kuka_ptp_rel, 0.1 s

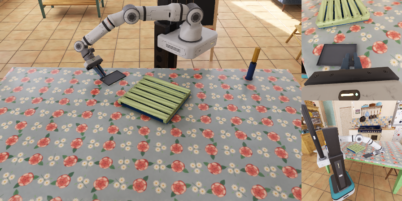R joints 123 80 45 38 93 40, -169 -590 800, 77 7 -63, 10 -100 0, 12. Torso joints 518. Base. Camera 957 -1316 1672, -54 55 -64, 72 69 0

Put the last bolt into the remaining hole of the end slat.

PTP_REL {A1 0.03, A2 0.17, A3 -0.15, A4 -0.01, A5 -0.01, A6 -0.05}
